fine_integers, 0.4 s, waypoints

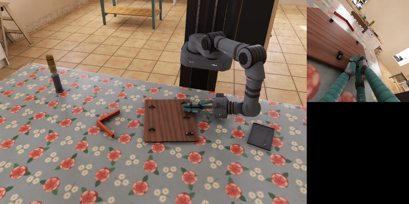R 471 12 33, 1 -98 -20, -2 -20 98, 9. Base. Camera 1396 147 766, -76 -25 -60, -31 95 -1
47095,1197,3298,17745,-111,200,940,0,0,0

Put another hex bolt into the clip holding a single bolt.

47045,1185,2981,17802,-135,226,738,0,-9,0
